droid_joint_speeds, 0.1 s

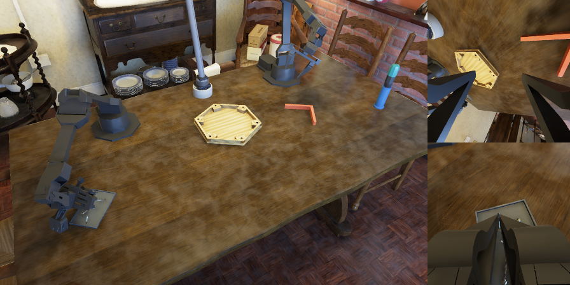R joints -31 50 58 15 113 -159, 445 -644 794, -44 54 -72, 78 62 -1, 2. L joints 13 -17 120 33 74 -40, 309 302 953, -2 -53 -85, 70 59 -39, 66. Camera 1238 -595 1619, -66 35 -66, 47 88 0

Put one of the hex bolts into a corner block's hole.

[0.54, -0.20, 0.00, -0.24, -0.22, 0.11, 1.00, 0.00, 0.00, 0.00, 0.00, 0.00, 0.00, 0.01]
